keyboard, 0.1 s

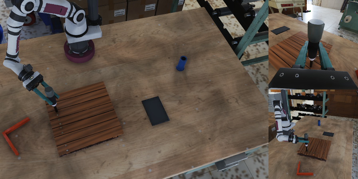R -270 1039 573, 77 30 -57, -60 1 -80, 30. Camera 1210, 7 85 52, 100 -8 0

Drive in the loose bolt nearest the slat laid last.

> x30
